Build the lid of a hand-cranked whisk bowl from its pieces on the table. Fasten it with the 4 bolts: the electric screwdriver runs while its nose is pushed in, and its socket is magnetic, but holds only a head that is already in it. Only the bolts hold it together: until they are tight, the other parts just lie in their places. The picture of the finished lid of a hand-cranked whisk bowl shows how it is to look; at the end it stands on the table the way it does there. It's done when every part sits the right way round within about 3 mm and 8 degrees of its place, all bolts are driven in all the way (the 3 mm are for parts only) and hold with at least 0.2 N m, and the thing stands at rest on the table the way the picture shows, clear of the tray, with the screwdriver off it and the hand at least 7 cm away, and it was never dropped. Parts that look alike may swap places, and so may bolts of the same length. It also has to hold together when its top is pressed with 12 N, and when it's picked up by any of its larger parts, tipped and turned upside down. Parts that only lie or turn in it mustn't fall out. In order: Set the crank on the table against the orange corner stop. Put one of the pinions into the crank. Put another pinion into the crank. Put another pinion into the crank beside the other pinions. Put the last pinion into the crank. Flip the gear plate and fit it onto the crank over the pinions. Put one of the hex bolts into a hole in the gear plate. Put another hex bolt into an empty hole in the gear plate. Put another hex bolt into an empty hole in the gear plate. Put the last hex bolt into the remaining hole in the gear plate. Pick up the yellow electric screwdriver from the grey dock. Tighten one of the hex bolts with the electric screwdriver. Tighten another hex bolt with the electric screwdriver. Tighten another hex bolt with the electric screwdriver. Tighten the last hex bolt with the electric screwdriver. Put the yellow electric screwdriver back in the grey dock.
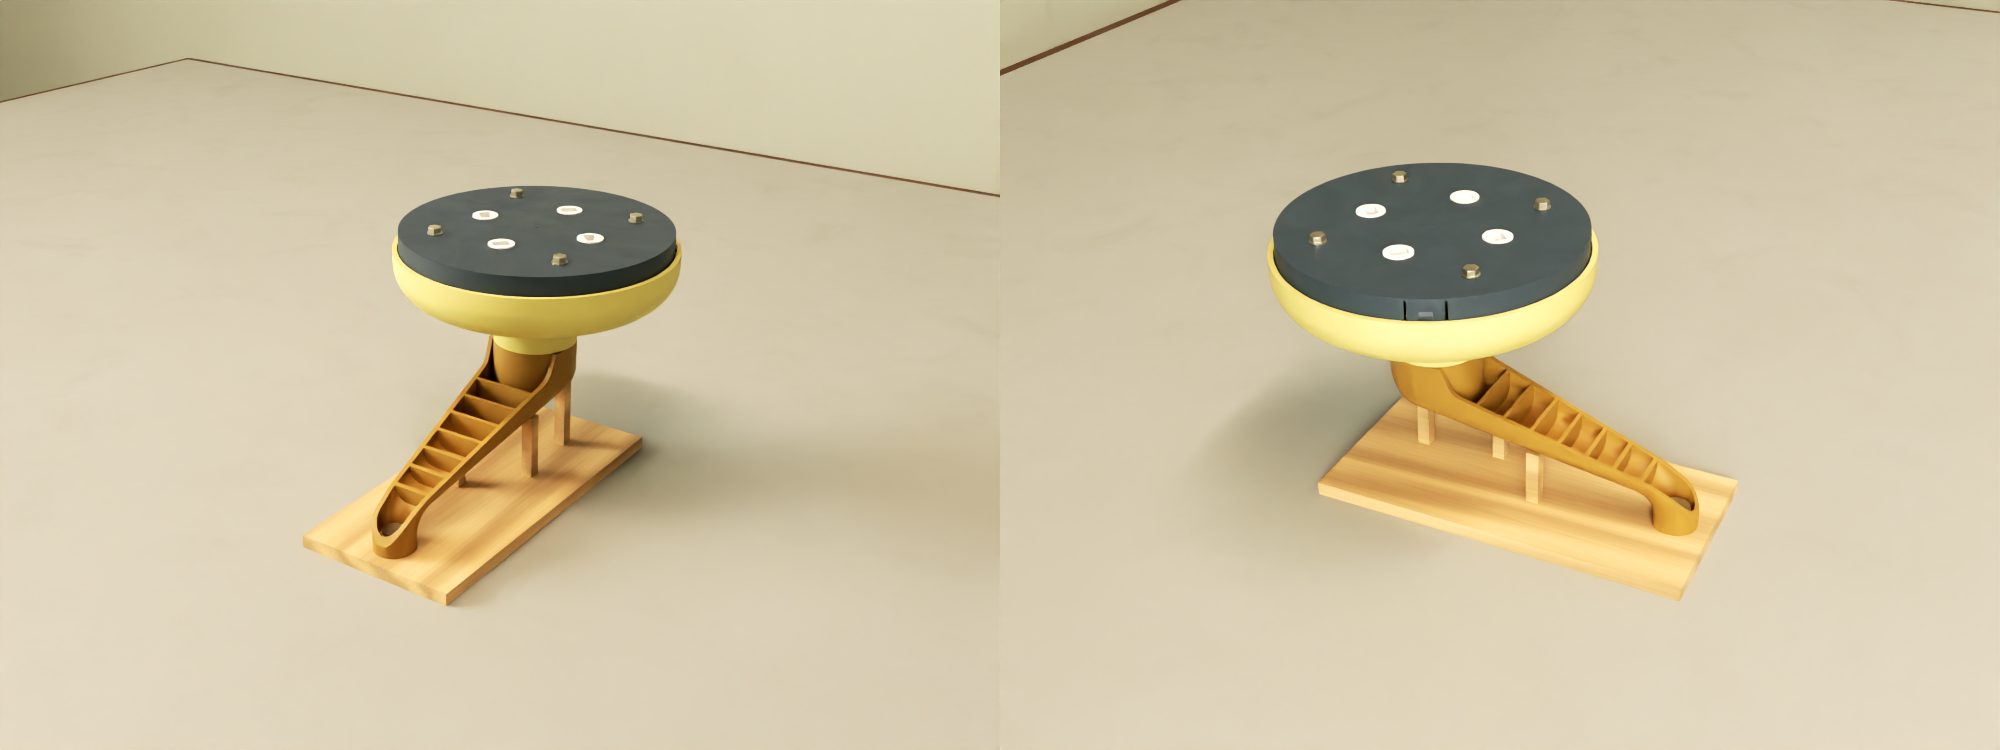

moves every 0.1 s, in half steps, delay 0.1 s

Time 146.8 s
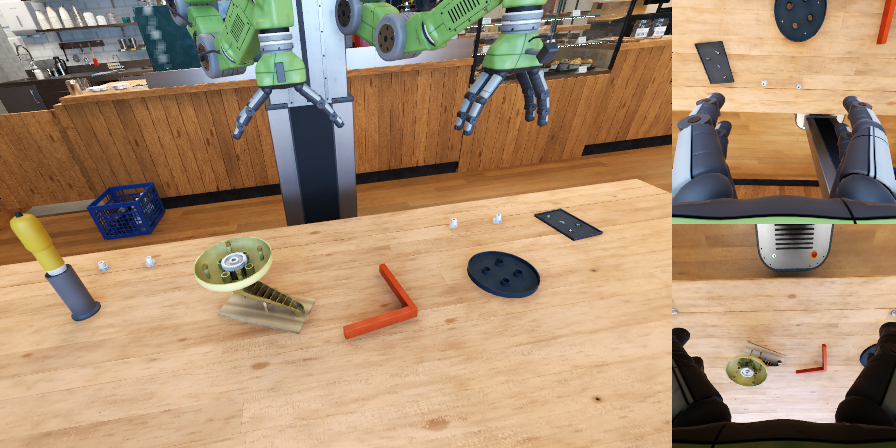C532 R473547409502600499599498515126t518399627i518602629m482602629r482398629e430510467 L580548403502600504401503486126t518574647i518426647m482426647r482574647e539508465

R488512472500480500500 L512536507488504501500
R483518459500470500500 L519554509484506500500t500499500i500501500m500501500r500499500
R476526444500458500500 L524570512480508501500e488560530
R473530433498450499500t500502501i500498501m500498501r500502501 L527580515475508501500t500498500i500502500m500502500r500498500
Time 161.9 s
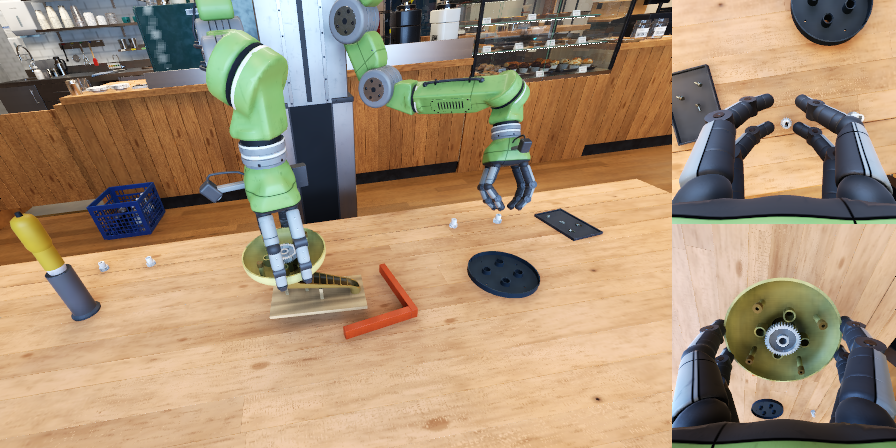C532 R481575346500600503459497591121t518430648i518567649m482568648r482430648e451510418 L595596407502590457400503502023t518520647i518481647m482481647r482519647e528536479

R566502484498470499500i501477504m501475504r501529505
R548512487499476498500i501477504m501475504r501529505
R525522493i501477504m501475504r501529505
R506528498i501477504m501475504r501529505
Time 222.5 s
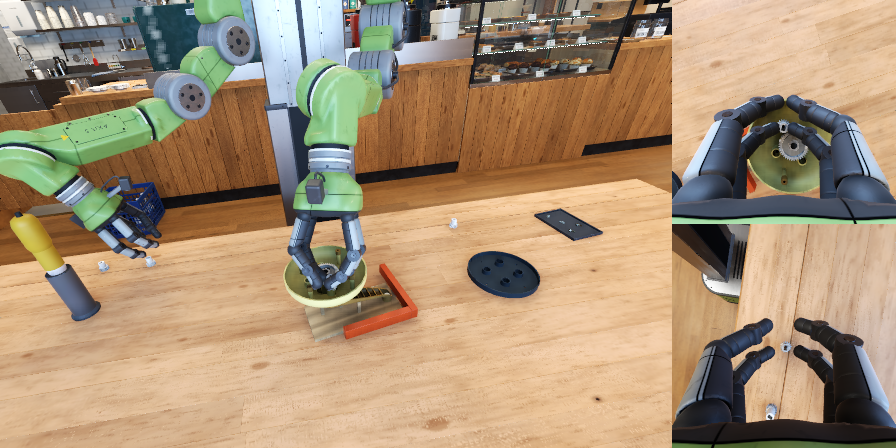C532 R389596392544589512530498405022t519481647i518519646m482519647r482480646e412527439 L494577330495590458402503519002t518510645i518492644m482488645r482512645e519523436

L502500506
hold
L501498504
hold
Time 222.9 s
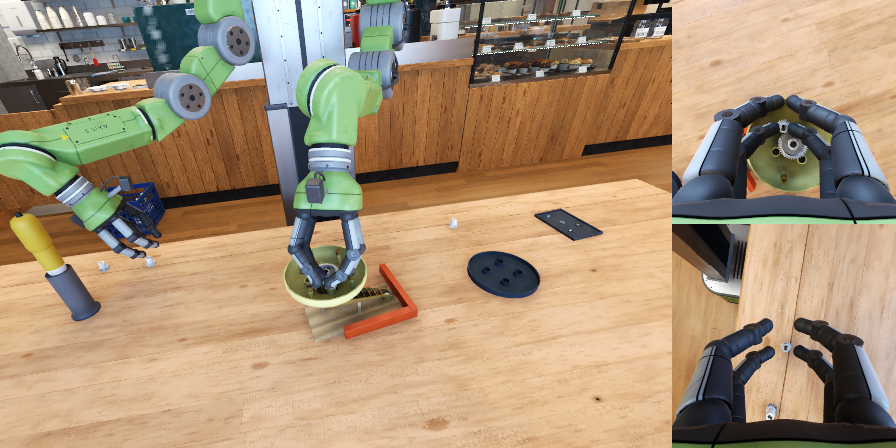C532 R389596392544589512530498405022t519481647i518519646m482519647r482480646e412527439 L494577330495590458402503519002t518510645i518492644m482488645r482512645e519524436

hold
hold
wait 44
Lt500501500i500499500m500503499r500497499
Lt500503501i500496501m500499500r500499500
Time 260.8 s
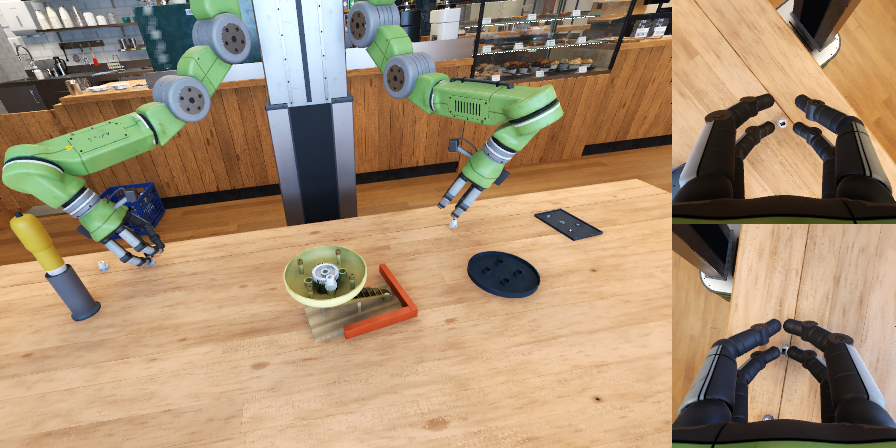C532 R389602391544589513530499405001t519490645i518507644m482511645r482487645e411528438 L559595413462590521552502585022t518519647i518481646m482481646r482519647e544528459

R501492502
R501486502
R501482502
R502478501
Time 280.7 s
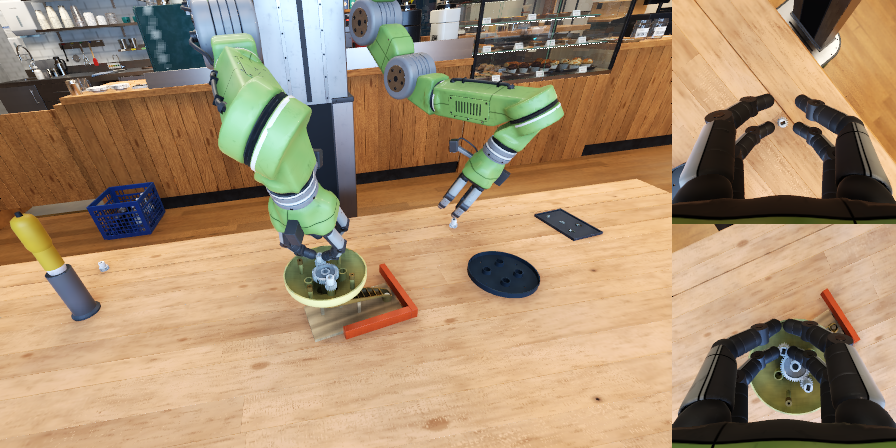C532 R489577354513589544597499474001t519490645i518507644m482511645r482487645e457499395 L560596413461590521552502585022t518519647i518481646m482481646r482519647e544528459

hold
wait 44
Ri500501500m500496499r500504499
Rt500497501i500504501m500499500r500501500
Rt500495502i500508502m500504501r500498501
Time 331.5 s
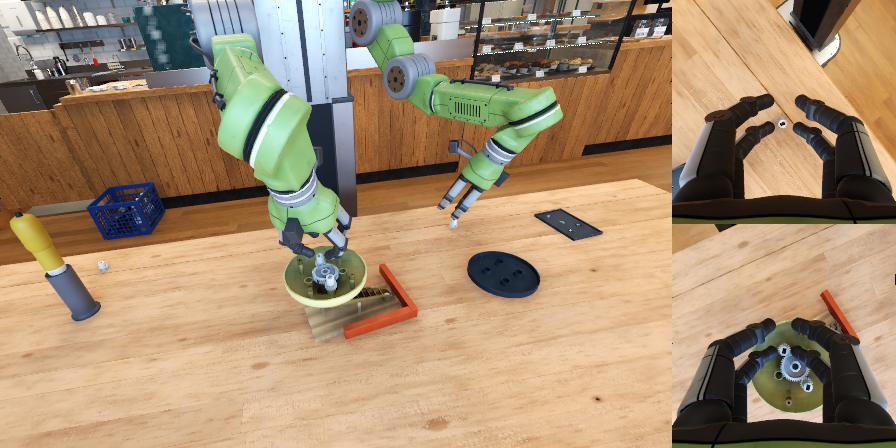C532 R489576354513589544597499474016t519484647i518516647m482516646r482484647e457499396 L559597413461590522552502585022t518519647i518481646m482481646r482519647e543529459

R497478503 L496524501
R497476503 L497522503
R487478506 L497516503
R466480511498502499500
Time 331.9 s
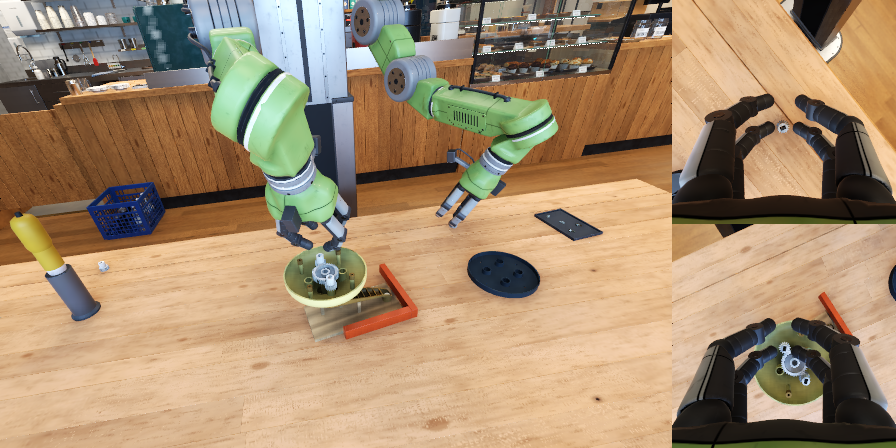C532 R488571354513589544597499474016t519484647i518516647m482516646r482484647e456497397 L559602413461590522552502585022t518519647i518481646m482481646r482519647e544530459

R439488519495506497500
R416494527495508495500
R401500531495508495500
R396506530493506496500
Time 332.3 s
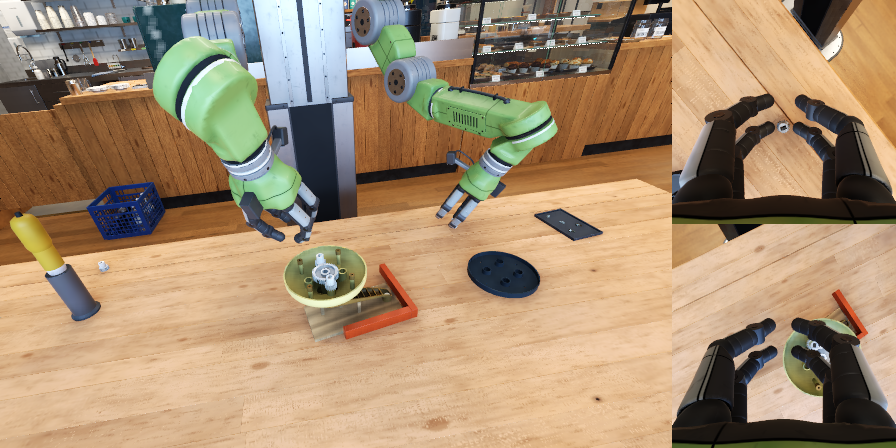C532 R472570359518591538595495469016t519484647i518516647m482516646r482484647e445504408 L559602413461590521552502585022t518519647i518481646m482481646r482519647e544530459

R398514530491502496500t500499500i500501500m500501500r500499500
R400520529491498496500
R404526528489496497500t500499500r500499500
R404530526489492499500i500501500m500501500
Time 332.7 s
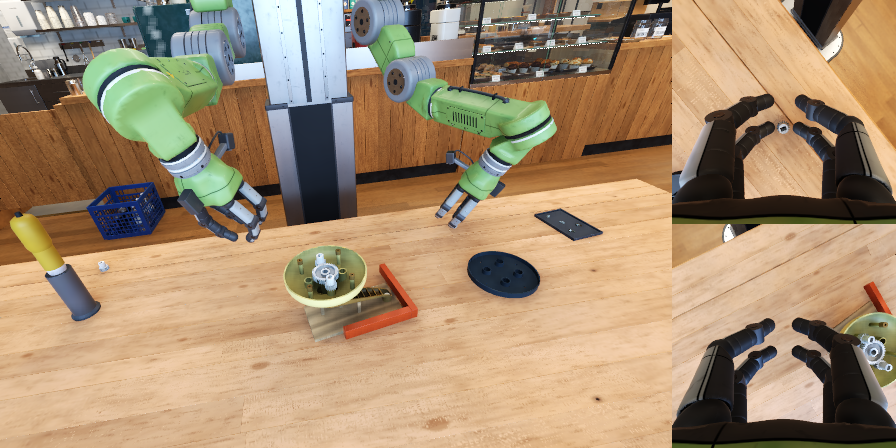C532 R450574364521593530595488470018t519483647i518517647m482517646r482483647e435510421 L559602413461590521552502585022t518519647i518481646m482481646r482519647e544530459

R402530527487488499500e470512541
R402528529485486500500
R403526531486482502500t500499500i500501500m500501500r500499500
R403522531486478504500
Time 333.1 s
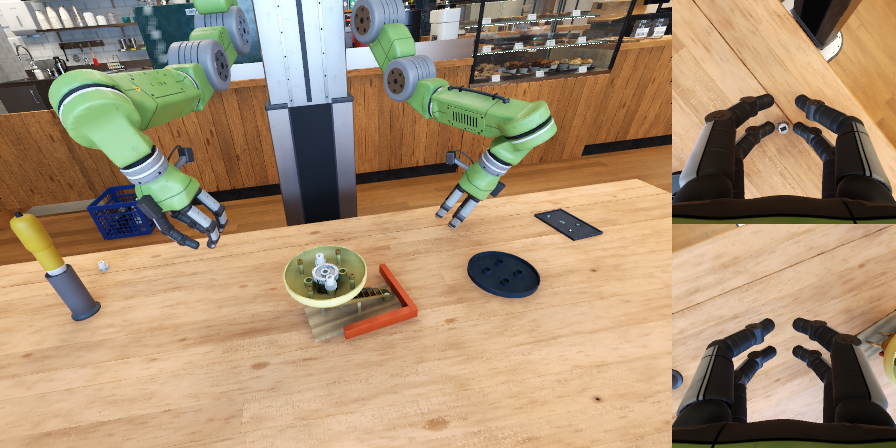C532 R429580369519596523597485481019t519482647i518518647m482518646r482482647e429513431 L559602413461590522552502585022t518519647i518481646m482481646r482519647e544530459

R404518528486474504500
R403520531487470506500
R402518529488468508500t500499500i500501500m500501500r500499500
R402518529490464509500
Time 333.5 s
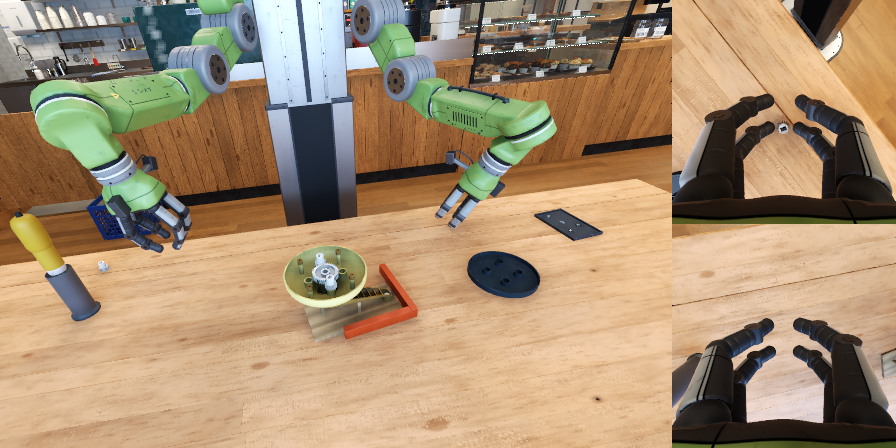C532 R410584374513598517599487500021t519482647i518518647m482518646r482482647e426514437 L559602413461590521552502585022t518519647i518481646m482481646r482519647e544530459

R404518528491458511500
R404518526492454510500
R404518526497454511500e487496506
R407516525501452512500
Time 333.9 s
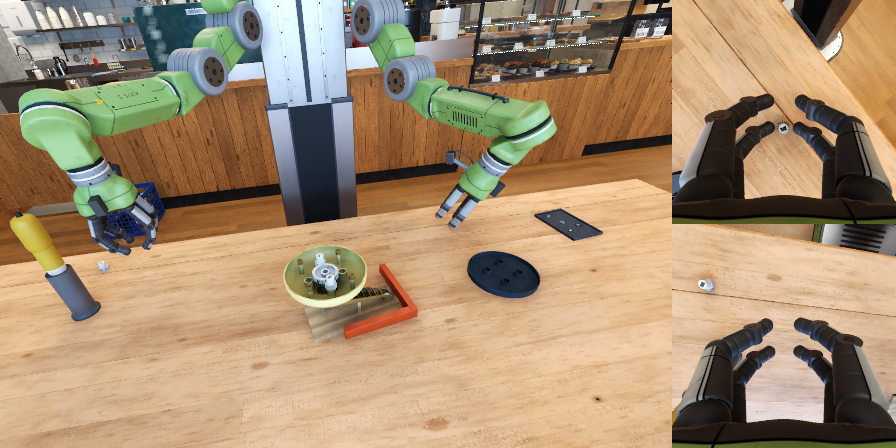C532 R386588380501599513593494536022t519481647i518519647m482519646r482481647e422515441 L559602413461590521552502585022t518519647i518481646m482481646r482519647e544529459

R409514525504448514500
R414514526508446514500
R414514526511446516500
R415516523512444515500
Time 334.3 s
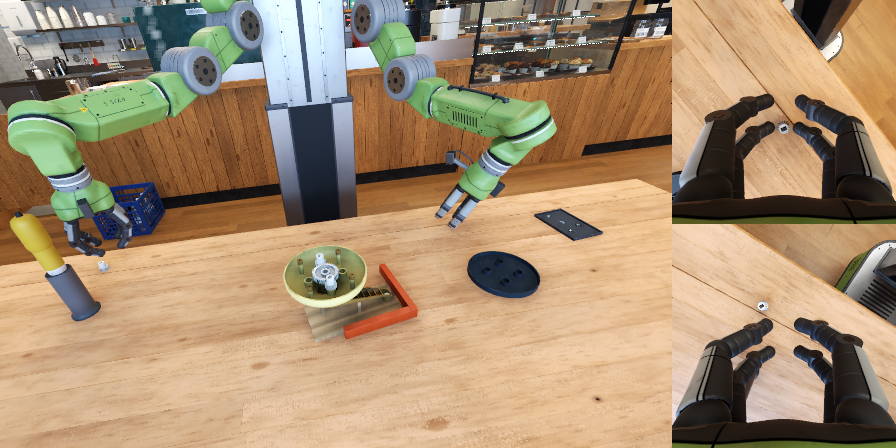C532 R367592385486598516573499569022t519481647i518519647m482519646r482481647e419515441 L559602413461590521552502585022t518519647i518481646m482481646r482519647e544529459

R425518521512452513500
R454524513506470509500
R480522503501486504500
R494512502501494502500
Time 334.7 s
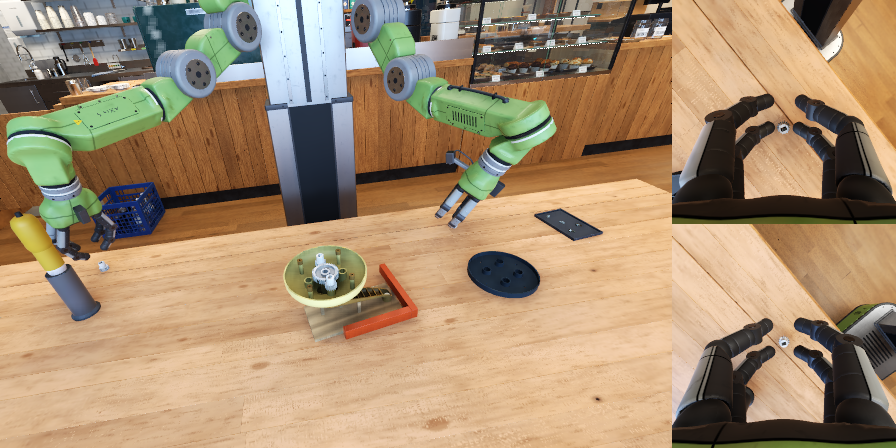C532 R356596388477596517554498584022t519481647i518519647m482519646r482481647e416516440 L559602413462590521552502585022t518519647i518481646m482481646r482519647e544529459

hold
hold
hold
hold
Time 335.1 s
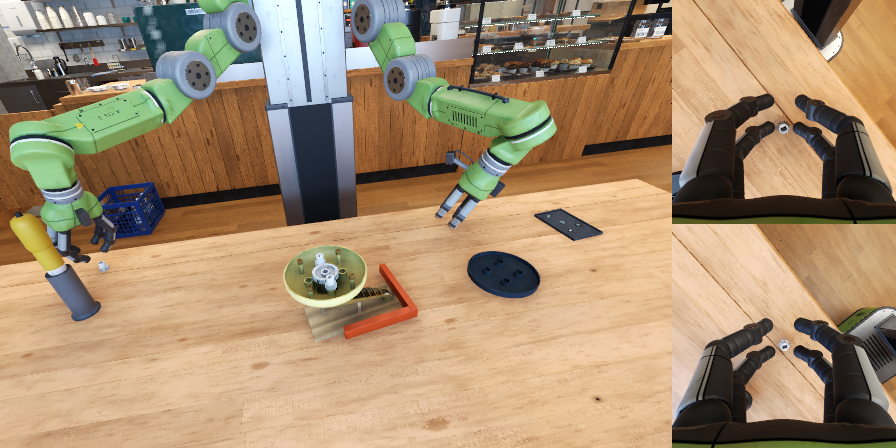C532 R356597388476596517553498585022t519481647i518519647m482519646r482481647e416516440 L559602413462590521552502585022t518519647i518481646m482481646r482519647e544529459

hold
R501500502
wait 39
Lt500499500i500501500m500501500r500498500
Lt500495498i500506498m500506498r500493497
Lt500494498i500509497m500508497r500491497
Lm500507498r500492498
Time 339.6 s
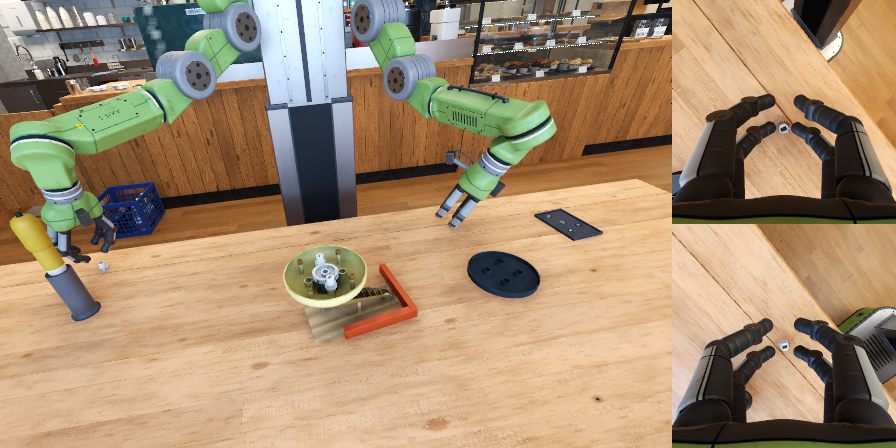C532 R356597388476596517553498585022t519481647i518519647m482519646r482481647e417517440 L559602413462590521552502585017t518516646i518484646m482484645r482515645e544529459

Li500504499r500496499
Lt500498500i500502500
Lt500498500i500502500m500504499r500496499
Lt500498500i500502500m500505499
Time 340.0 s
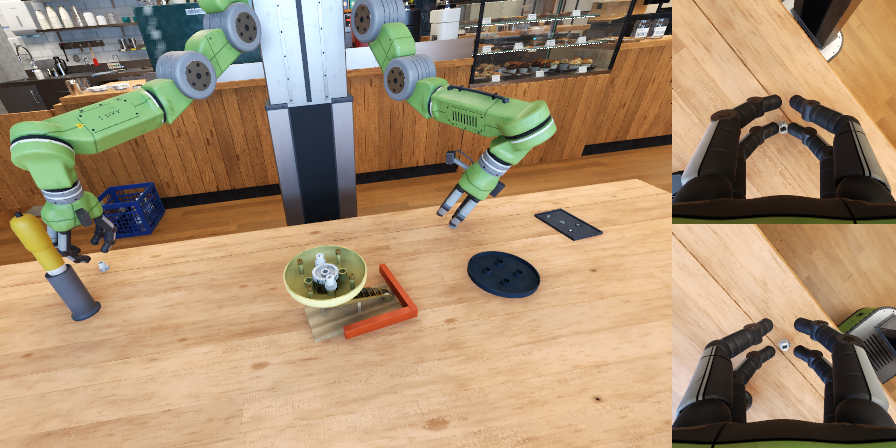C532 R356597388476596517553498585022t519481647i518519647m482519646r482481647e417517440 L559602413462590521552502585006t518512645i518490644m482487645r482512645e544529459

Lt500498500i500502500r500495499
Lm500505499
hold
hold
Lm500504499r500496499
hold
Lm500505498r500495498
hold
L501500502
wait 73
L501494502
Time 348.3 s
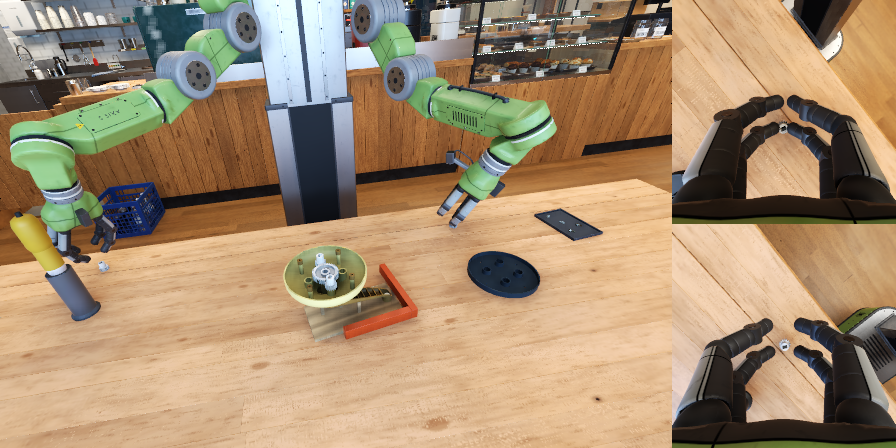C532 R356597388476596517553498585022t519481647i518519647m482519646r482481647e417517440 L559602413462590521552502585003t518510645i518492644m482488645r482512645e544529459

L501490502
L500484500
L500480500
L500478500
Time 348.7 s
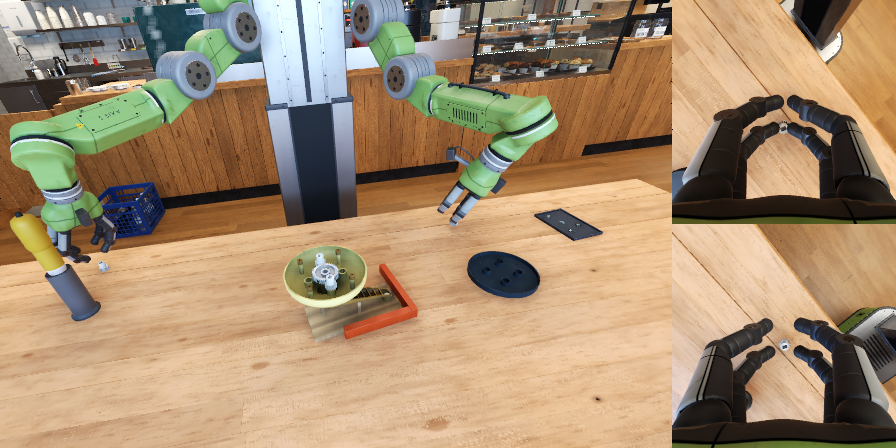C532 R356597388476596517553498585022t519481647i518519647m482519646r482481647e417517440 L559599413462590521552502585003t518510645i518492644m482488645r482512645e544528459

L498476499
L484474486499492496500
L467472470500484492500
L449470452499476488500
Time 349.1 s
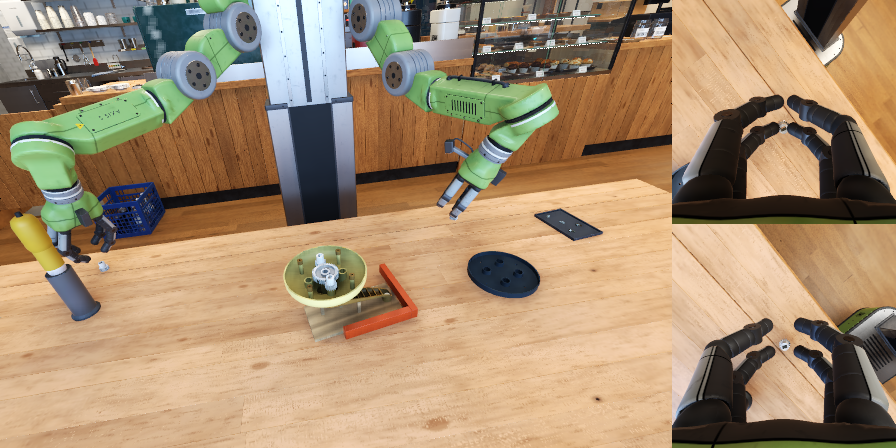C532 R356597388476596517553498585022t519481647i518519647m482519646r482481647e417517440 L555594409464591519547500588003t518510645i518492644m482488645r482512645e542526460

L436470439498468486500
L430468432496464486500
L434462431495464489500
L436456432495464491500
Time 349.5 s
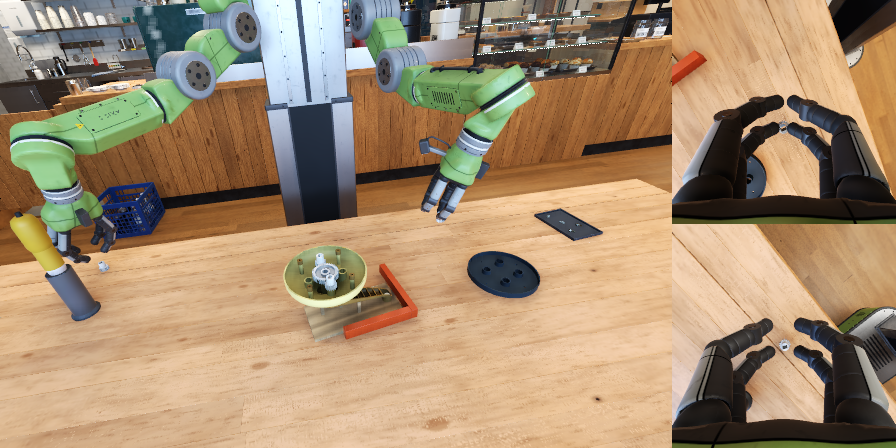C532 R355597388476596517553498585022t519481647i518519647m482519646r482481647e417517440 L543588395470595510527498596003t518510645i518492644m482488645r482512645e538524460

L435450437495464495500
L437450436493464498500
L437454436493466498500e490494478
L435460435494464500500
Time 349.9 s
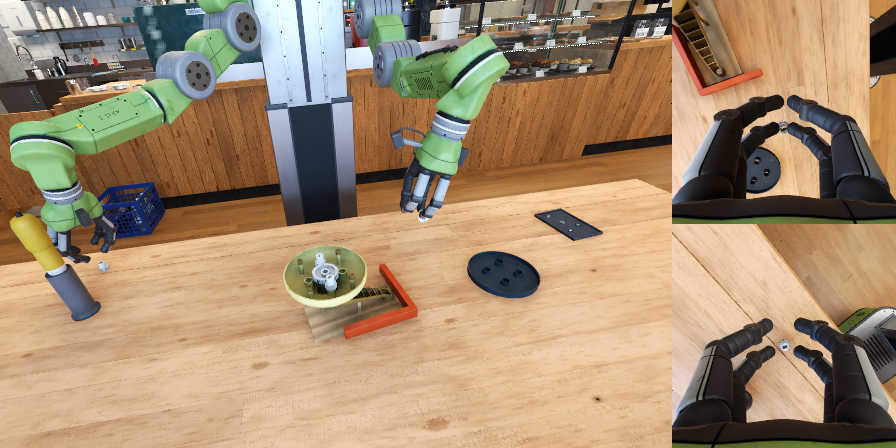C532 R356597388476596517553498585022t519481647i518519647m482519646r482481647e417517440 L528577378474597498497502600003t518510645i518492644m482488645r482512645e535521455

L433464435493464504500
L432468434493462506500
L432476432494462508500
L431484430493462512500
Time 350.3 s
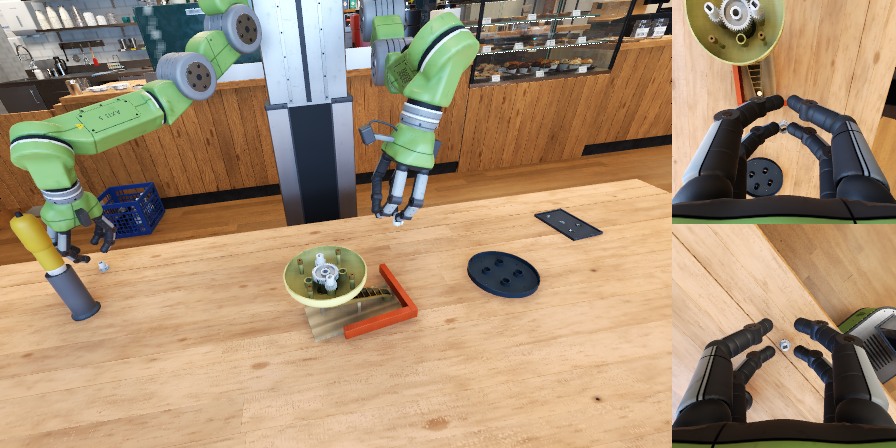C532 R355597388476596517553498585022t519481647i518519647m482519646r482481647e417517440 L513571362474595487470505595003t518510645i518492644m482488645r482512645e532519448

L431488428494462514500
L429492428494462516500
L431498430492464517500
L451508449493472512500
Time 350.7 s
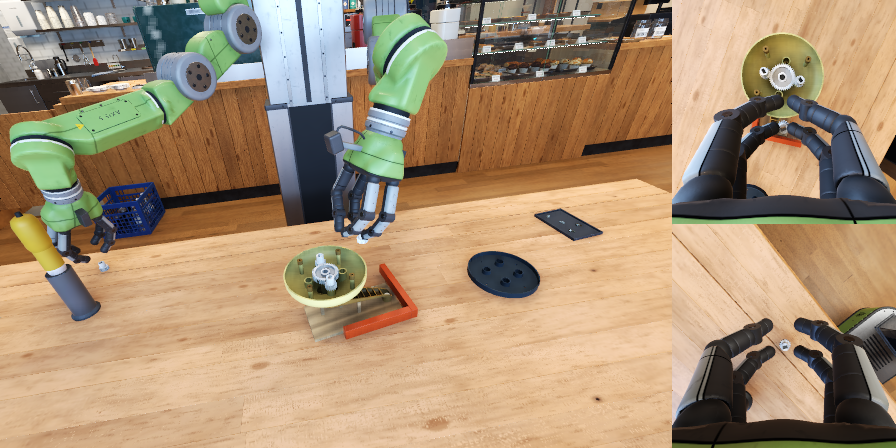C532 R355597388476596517553498585022t519481647i518519647m482519646r482481647e417517440 L498569345469592475444503583002t518510645i518492644m482488645r482512645e528517440

L475518476496484507500
L492516494
hold
hold
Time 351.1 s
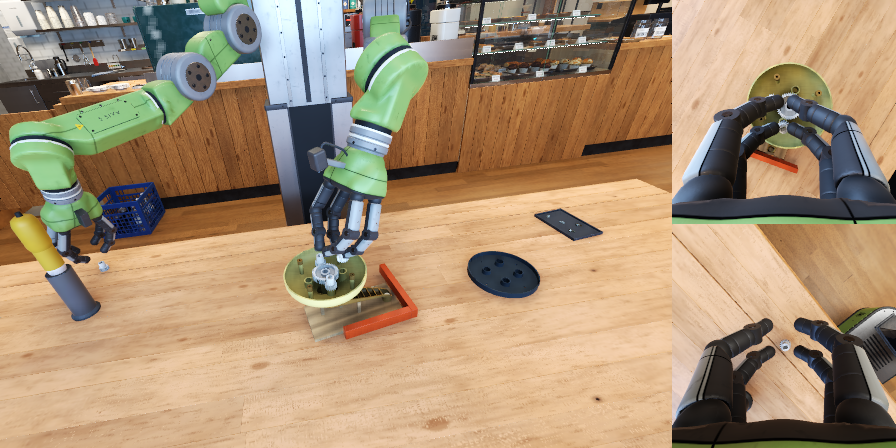C532 R355597388476596517553498585022t519481647i518519647m482519646r482481647e417517440 L494572341468590472438503579003t518510645i518492644m482488645r482512645e527517439

hold
L502500501
hold
hold
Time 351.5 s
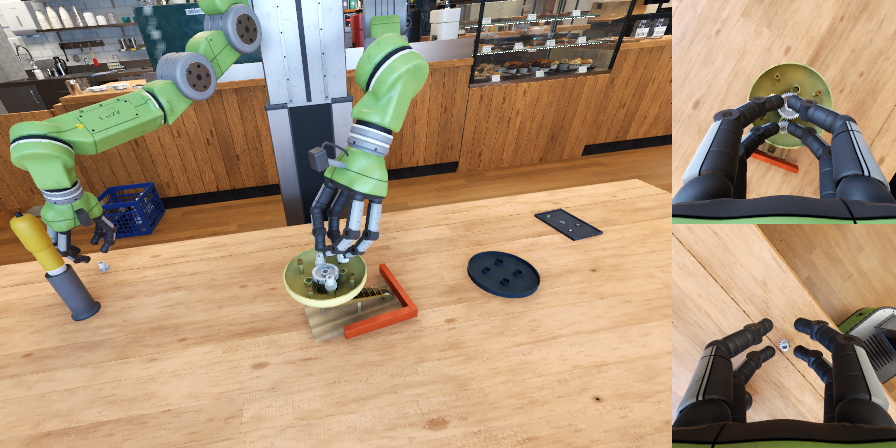C532 R355597388476596517553498585022t519481647i518519647m482519646r482481647e417517440 L494572341468590471438503579003t518510645i518492644m482488645r482512645e527518439

hold
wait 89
L501502502
L501504502
L501506502
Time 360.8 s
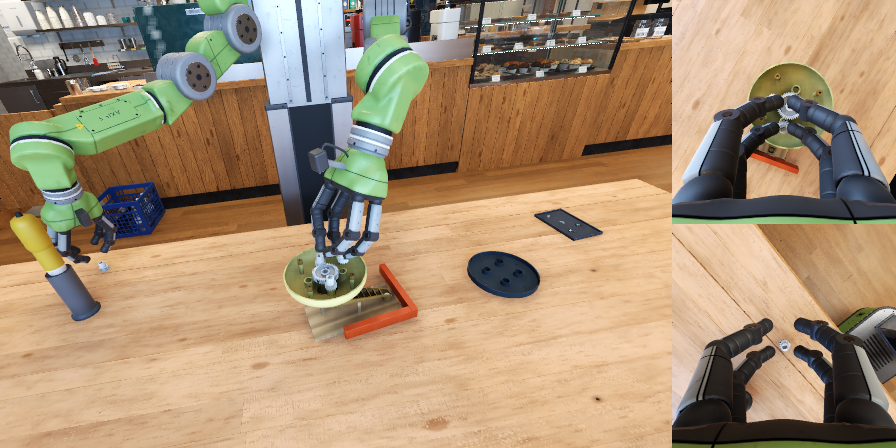C532 R355597388476596517553498585022t519481647i518519647m482519646r482481647e417517440 L494572341468590471438503579003t518510645i518492644m482488645r482512645e527518439

L502508501500502500500
L503512503
L503512503
L501512502
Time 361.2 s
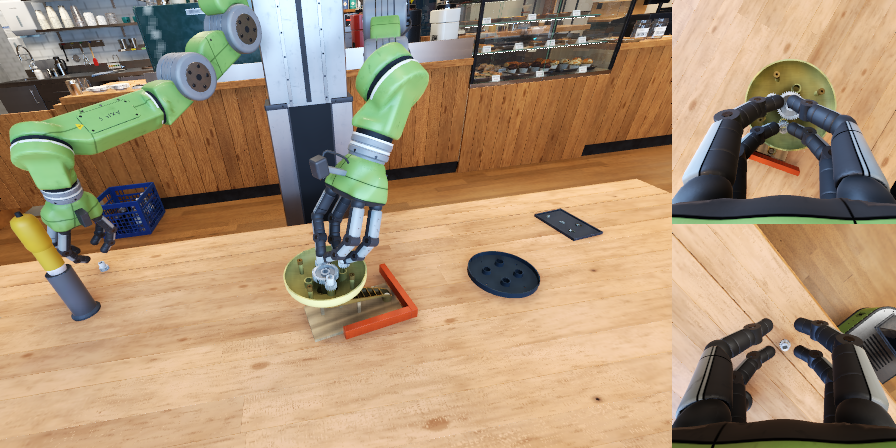C532 R355597388476596517553498585022t519481647i518519647m482519646r482481647e417517440 L494575341468590472439503579003t518510645i518492644m482488645r482512645e527518439

L500508500
L501504502
hold
hold
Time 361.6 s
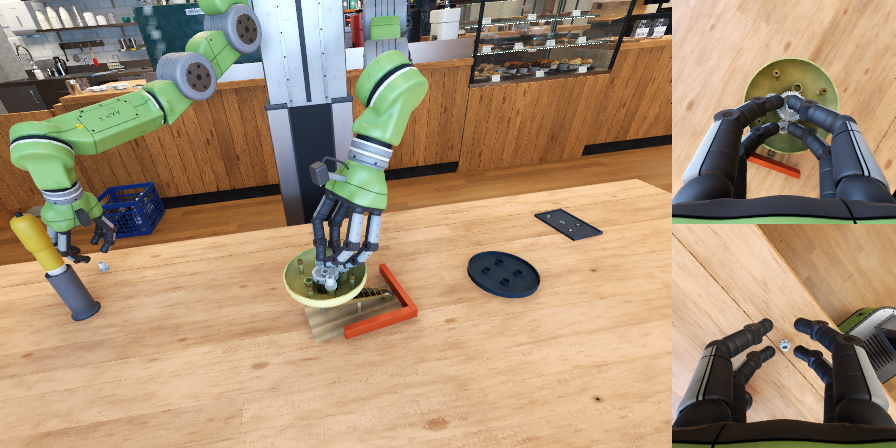C532 R355597388476596517553498585022t519481647i518519647m482519646r482481647e417517440 L494576341468590472439503579003t518510645i518492644m482488645r482512645e527519438

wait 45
L501500502
L498500501
L498500501500498500500
L498500501
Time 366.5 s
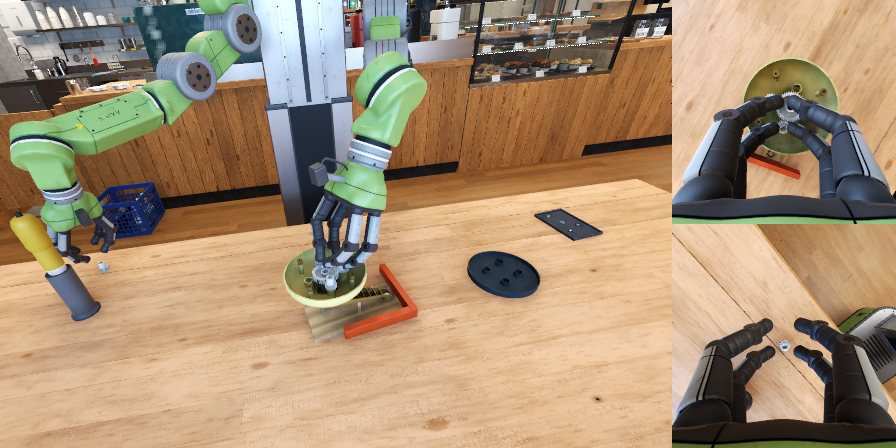C532 R355597388476596517553498585022t519481647i518519647m482519646r482481647e417517440 L494577341468590472439503579003t518510645i518492644m482488645r482512645e526519438

hold
hold
hold
hold
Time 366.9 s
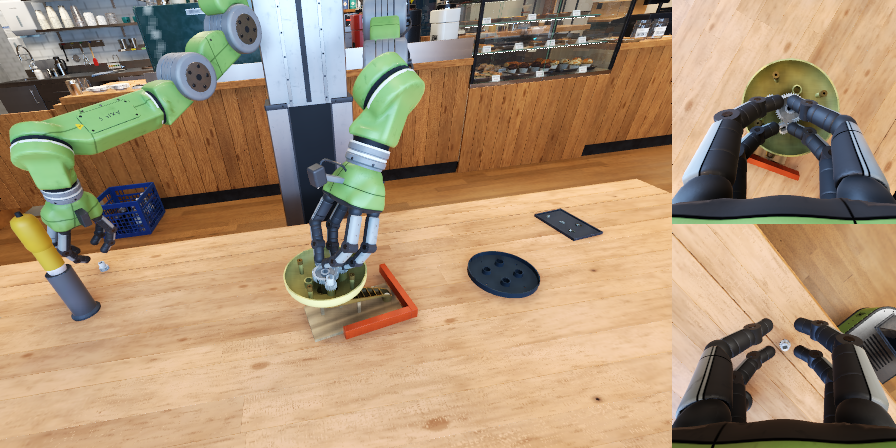C532 R355597388476596517553498585022t519481647i518519647m482519646r482481647e417517440 L494577341468590472438503579003t518510645i518492644m482488645r482512645e526519438

hold
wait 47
Lt500501500i500499500m500504499r500496499
Lt500503501i500496501m500501500r500499500
Lt500505501i500493502m500497501r500503501
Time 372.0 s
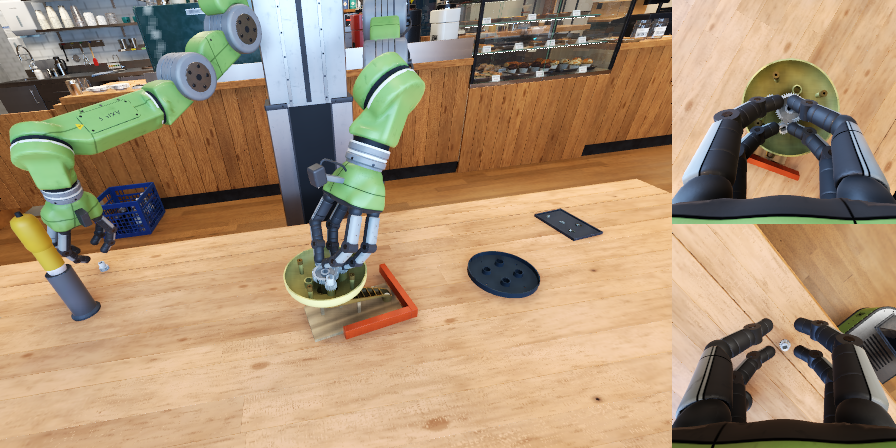C532 R355597388476596517553498585022t519481647i518519647m482519646r482481647e417517440 L494577341468590472438503579005t518511645i518491644m482487645r482512646e526519438

Lt500505502i500492503m500496501r500504501
Li500495502m500496501r500504501
Lm500498501
Li500499500
hold
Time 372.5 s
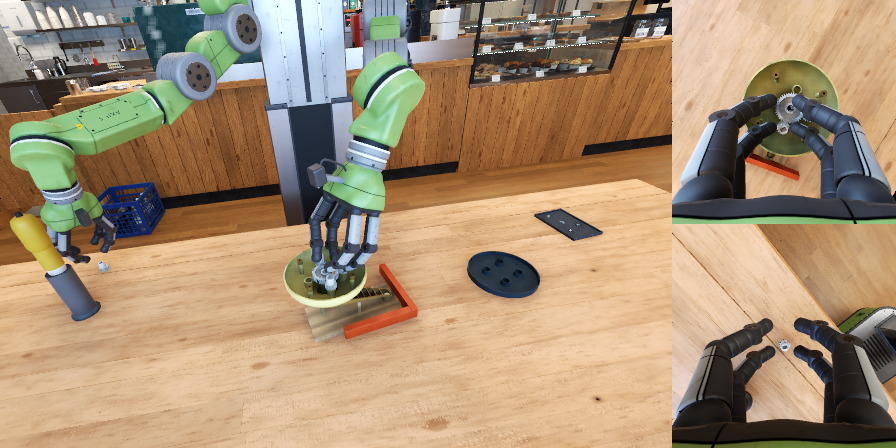C532 R355597388476596517553498585022t519481647i518519647m482519646r482481647e417517440 L494577341468590472438503579017t518516647i518484647m482483647r482516647e526519438

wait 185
R501504502 L501492502
R501512502 L501486502
R502520501 L503482503
R502522501 L503478503
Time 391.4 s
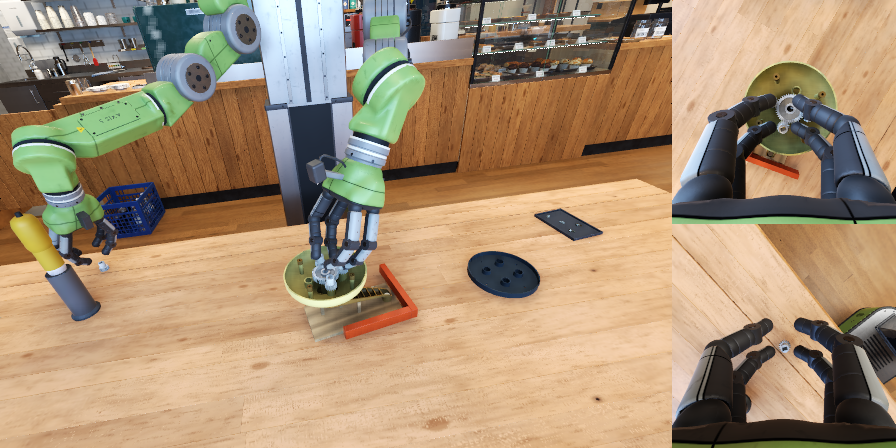C532 R355599388476596517554498584022t519481647i518519647m482519646r482481647e416518440 L493575341468590472438503579017t518516647i518484647m482483647r482517647e526518438

R502520501 L502474501
R502514501499500502500 L507476502t500503500i500497500m500497500r500503500
L521482507499502496500t500505500i500495500m500495500r500505500
L535486513500504494500t500502500i500498500m500498500r500502500
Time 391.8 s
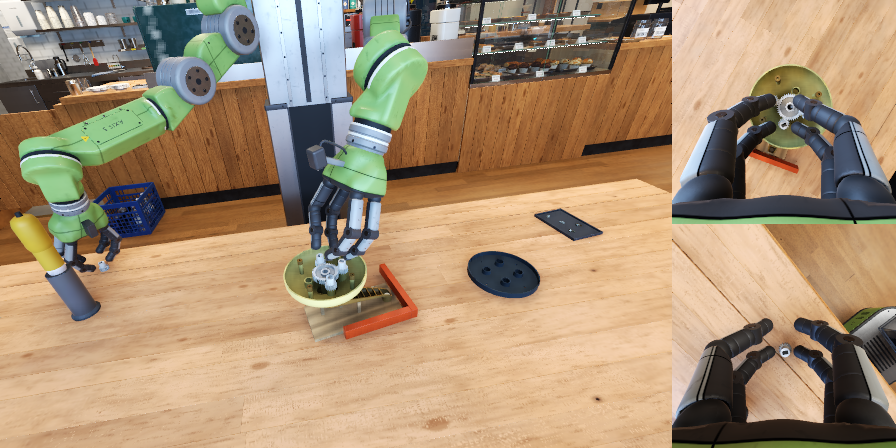C532 R356603388475595517553499585022t519481647i518519647m482519646r482481647e416519440 L496570341469591471439504579022t518519647i518481647m482481647r482519647e527517439

L548494518501504489500t500506500i500494500m500494500r500506500
L559496519503506487500t500502500i500497500m500498500r500503500
L564498520503506487500t500507500i500492500m500492500r500508500
R501498502 L562496516501506487500t500502500i500498500m500498500r500502500
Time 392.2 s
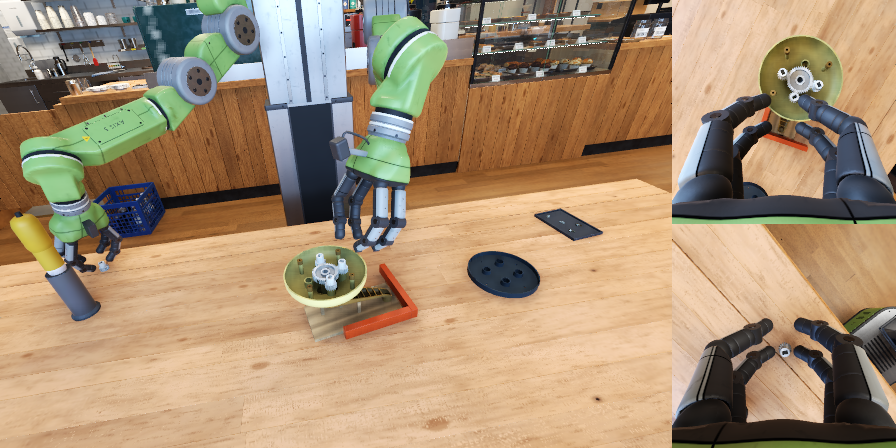C532 R356603388475595517553499585022t519481647i518519647m482519646r482481647e416519440 L506569344475593473442507581030t518523647i518477647m482477647r482523647e529517441

L561500519502506485500t500506500i500494500m500493500r500506500e512508505
Re497494497 L563502518502506485500t500502500i500498500m500498500r500502500
L561506519505506486500t500507500i500493500m500493500r500507500
L562512521505506488500t500502500i500498500m500498500r500502500
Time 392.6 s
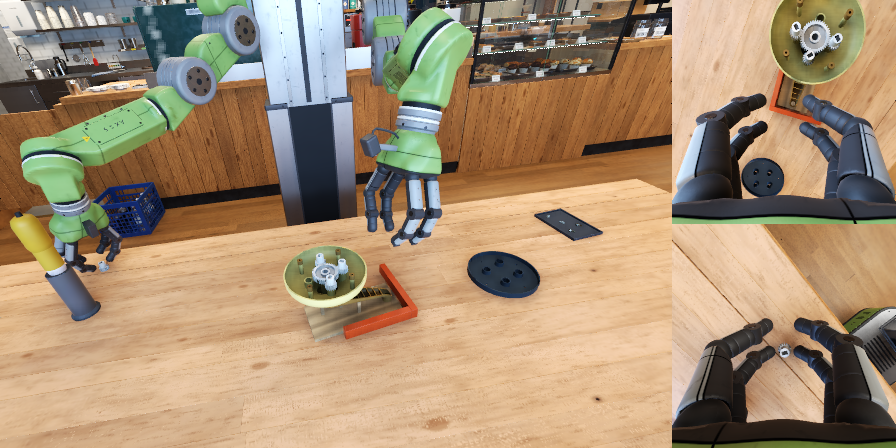C532 R355603388475595517554499584022t519481647i518519647m482519646r482481647e416518439 L521570348484596476447512584042t518529647i518471647m482471647r482529647e532517443

L562520521505508488500t500506500i500493500m500493500r500507500
L562518516505508488500t500501500i500498500m500498500r500502500
L562518516506506490500t500507500i500493500m500493500r500507500
L563522518508506490500t500502500i500498500m500498500r500502500e514510496
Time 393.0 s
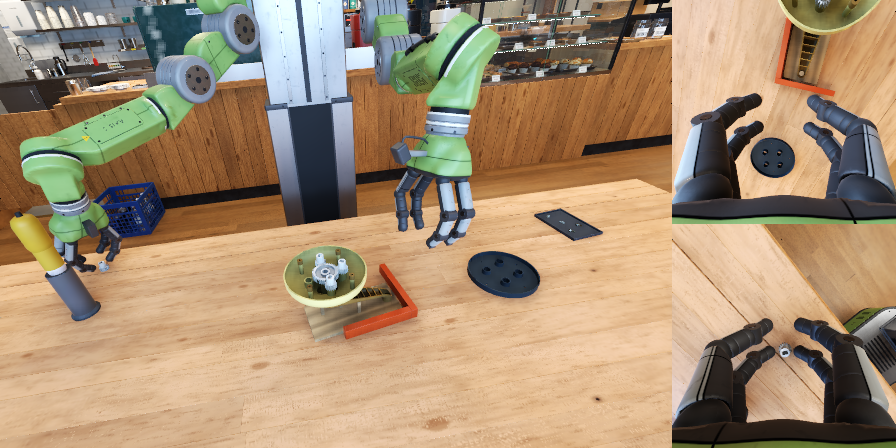C532 R356603388475595517553499585022t519481647i518519647m482519646r482481647e416518439 L535575352490598481453513587051t518534647i518466647m482466647r482534647e535518443

L565526519508508490500t500507500i500493500m500493500r500507500
L568526521508508490500t500502500i500498500m500498500r500502500
L572530522508508490500t500507500i500493500m500493500r500507500
L577540525509508489500t500502500i500497500m500497500r500503500
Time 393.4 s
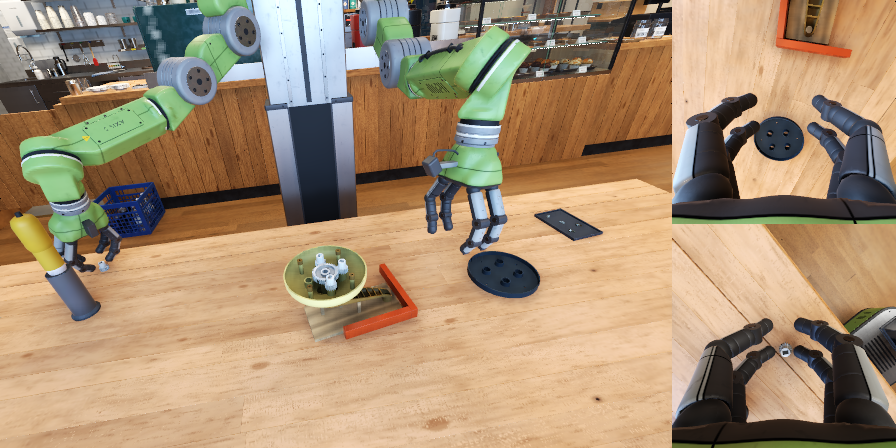C532 R356603388475595517553499585022t519481647i518519647m482519646r482481647e416519440 L547580356496599486459511590061t518539647i518462647m482462647r482538647e538519442

L583544523512510491500t500507500i500492500m500492500r500508500
L585546522512510492500t500510500i500489500m500489500r500511500
L582548521512510492500t500515500i500484500m500484500r500516500
L572548520510508491500t500517499i500482499m500483499r500517499
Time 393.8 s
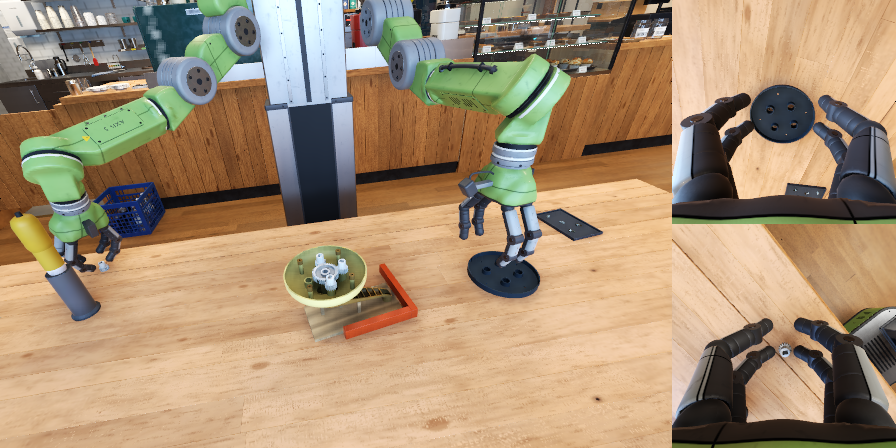C532 R356603388475595517553499585022t519481647i518519647m482519646r482481647e416519440 L568592362501600497467503594085t518551647i518450647m482449648r482551647e545520438

L543542513505506495500t500519499i500482499m500482499r500518499
L517532508t500515500i500482499m500482499r500518499
L504516505499500498500i500488500
Lt500507500r500506500
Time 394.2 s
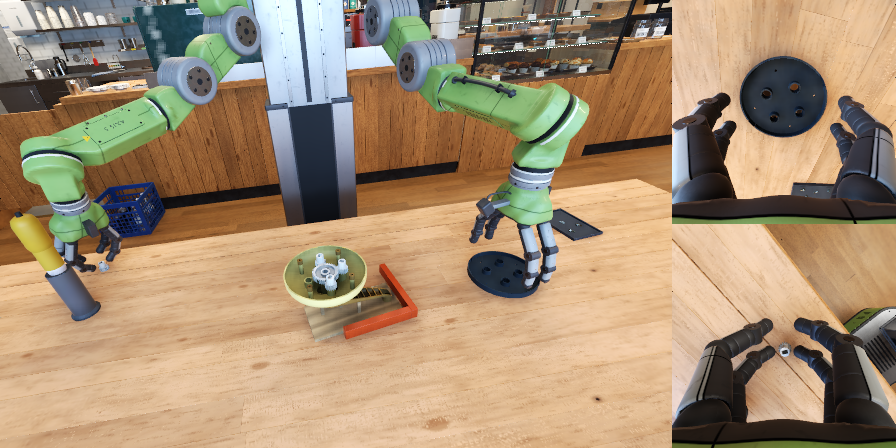C532 R356603388475595517553499585022t519481647i518519647m482519646r482481647e416519440 L574599364503600500470501595125t518570647i518429646m482429647r482571646e547520436

L498498501499500498500t500503499
hold
hold
hold
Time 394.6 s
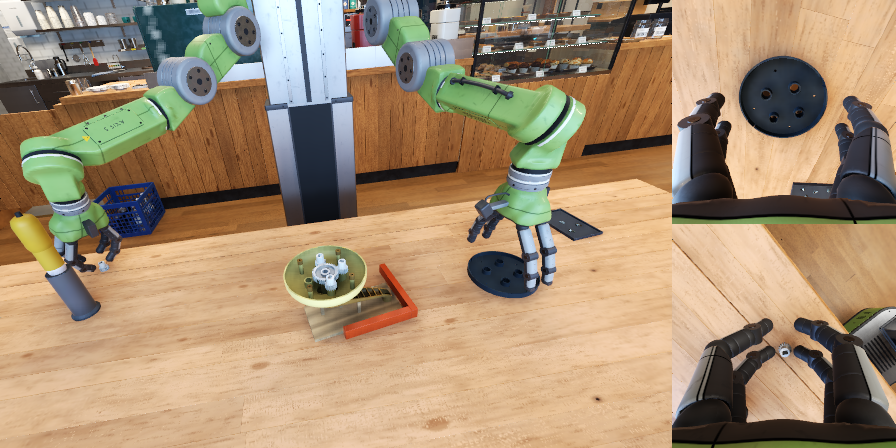C532 R356603388475595517553499585022t519481647i518519647m482519646r482481647e416519440 L574599364504600499470502595126t518574646i518426647m482426646r482574647e547521436

hold
hold
Lt500500501
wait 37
Rt500502499i500497499m500498499r500503499
Rt500506498i500492497m500493498r500508497
R502500501t500506498i500492497m500492498r500509497
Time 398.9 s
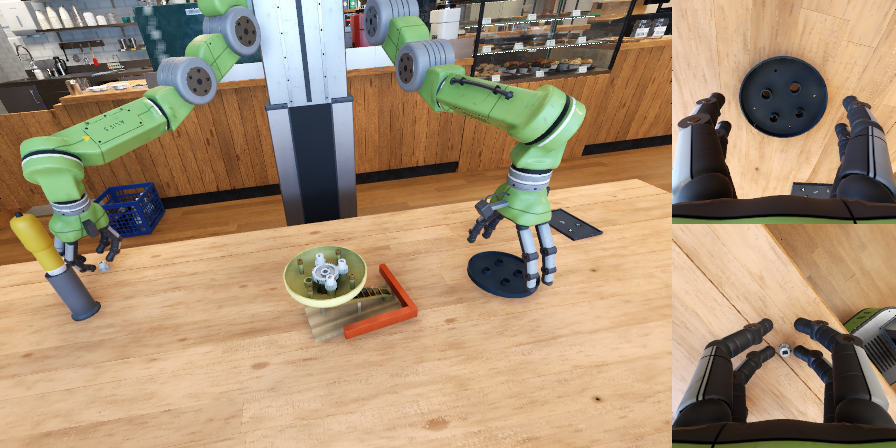C532 R356603388475595517553499585020t519482646i518518646m482518646r482482646e416519440 L573599364504600499470502595126t518574647i518426647m482426646r482574647e547521436

Rt500505499i500493498
Rt500503499i500496499m500496499r500504499
R501498502t500502500i500497500m500496499r500504499
Rt500502500i500498500m500495499r500505499
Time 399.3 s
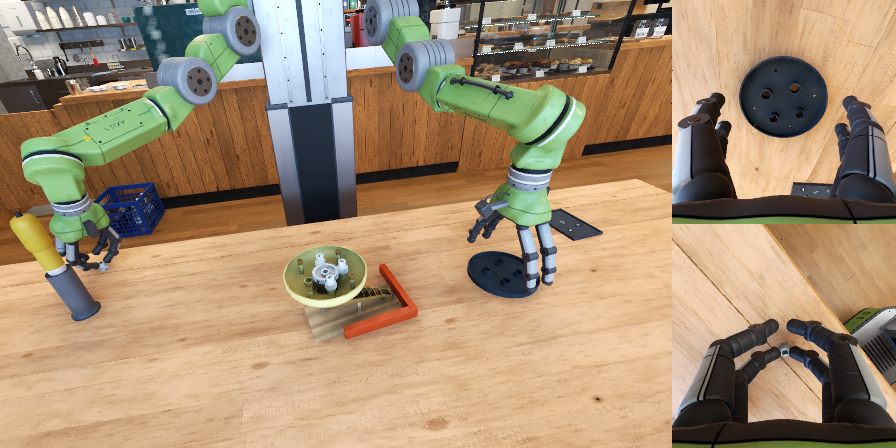C532 R356603388475595517553499585007t519488645i518510644m482513645r482488644e416519440 L574599364504600499470502595126t518574647i518426647m482426646r482574647e547521436

Ri500498500
hold
Rt500501500
Rm500496499r500504499
Rm500495498
